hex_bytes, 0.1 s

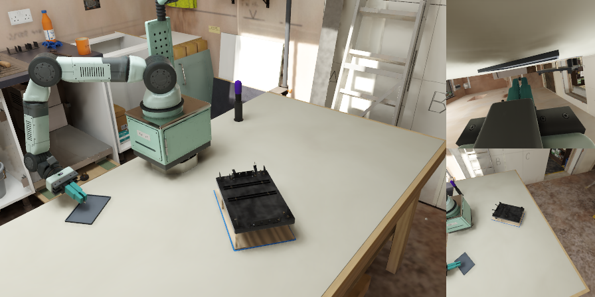R -505 789 1069, 77 37 -52, 56 0 83, 6. Camera 838, -2 50 87, 100 3 0

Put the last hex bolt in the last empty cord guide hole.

72082D89480488C803FEF
